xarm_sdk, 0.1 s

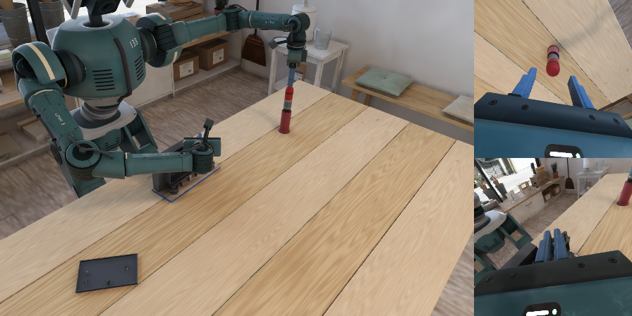R 369 113 154, -68 68 -27, 71 71 -1, 6. L 404 543 231, 0 -1 -100, -54 84 -1, 60. Base. Camera 1121 -616 850, -51 62 -60, 75 66 4
right.set_servo_cartesian([368.8, 113.0, 153.9, -178.9, -74.3, 134.0])
right.set_gripper_position(47)
left.set_servo_cartesian([404.0, 543.2, 230.9, -179.5, -0.3, -147.2])
left.set_gripper_position(464)
base.move(0.0, 0.0, 0.0)

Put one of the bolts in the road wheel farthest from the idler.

right.set_servo_cartesian([368.7, 112.7, 150.2, -179.0, -74.3, 134.1])
right.set_gripper_position(0)
base.move(-0.1, 0.2, 0.0)
